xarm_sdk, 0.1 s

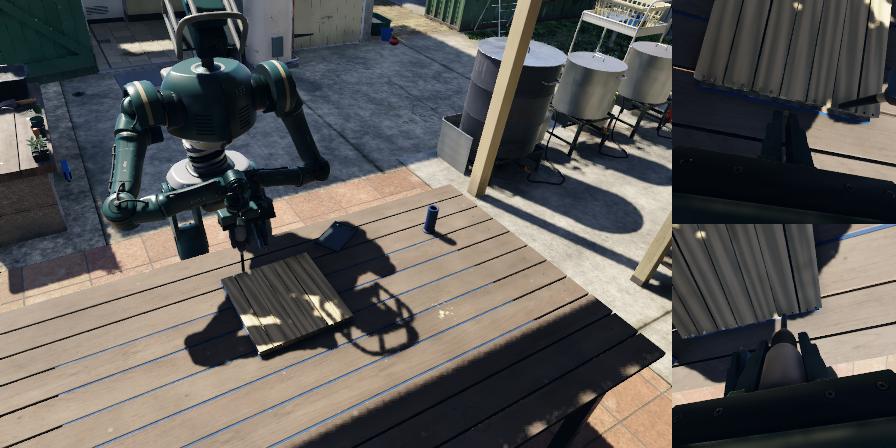R 371 -73 149, 2 1 -100, -6 -100 -1, 34. L 333 18 79, 52 -4 -85, -7 -100 0, 6. Base. Camera 1442 -494 1104, -64 46 -61, 54 84 6
right.set_servo_cartesian([371.1, -73.3, 148.6, -179.7, -0.8, -3.7])
right.set_gripper_position(263)
left.set_servo_cartesian([333.0, 17.6, 78.8, 179.9, -31.4, -3.8])
left.set_gripper_position(47)
base.move(0.0, 0.0, 0.0)

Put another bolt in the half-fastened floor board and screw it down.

right.set_servo_cartesian([371.6, -76.2, 146.6, -180.0, -0.7, -3.7])
right.set_gripper_position(186)
left.set_servo_cartesian([333.2, 17.5, 78.5, 179.9, -31.4, -3.8])
left.set_gripper_position(2)
base.move(0.0, 0.1, 0.0)
